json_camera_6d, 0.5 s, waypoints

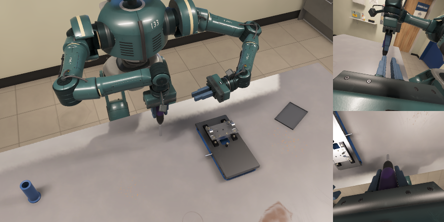R -26 7 1147, -2 61 79, -93 27 -23, 34. L 115 -58 1174, -92 35 -18, -38 -69 61, 13. Base. Camera 1091, 0 -66 -75
{"right": {"position": [-0.026, 0.007, 1.147], "rotation": [0.360, 0.743, -0.565, -0.933, 0.274, -0.234], "gripper": 0.034}, "left": {"position": [0.115, -0.058, 1.174], "rotation": [-0.090, -0.630, -0.771, -0.384, -0.692, 0.611], "gripper": 0.013}, "base": [0.000, 0.000, 0.000]}

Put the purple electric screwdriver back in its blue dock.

{"right": {"position": [-0.059, -0.010, 1.105], "rotation": [0.318, 0.754, -0.575, -0.948, 0.242, -0.206], "gripper": 0.000}, "left": {"position": [0.115, -0.058, 1.175], "rotation": [-0.088, -0.631, -0.770, -0.385, -0.692, 0.611], "gripper": 0.013}, "base": [0.000, 0.000, 0.000]}
